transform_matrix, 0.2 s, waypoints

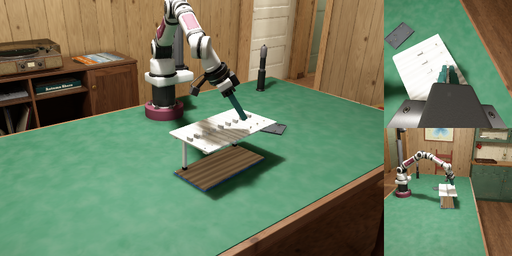R 539 -42 184, 21 49 -85, 89 -45 -4, 6. Camera 1231 -710 570, -75 52 -41, 57 82 0
matrix: 0.397 0.893 0.210 0.539 0.749 -0.448 0.488 -0.042 0.530 -0.036 -0.847 0.184; gripper: 0.006

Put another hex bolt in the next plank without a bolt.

matrix: 0.405 0.870 0.280 0.546 0.720 -0.493 0.489 -0.054 0.564 0.004 -0.826 0.165; gripper: 0.000
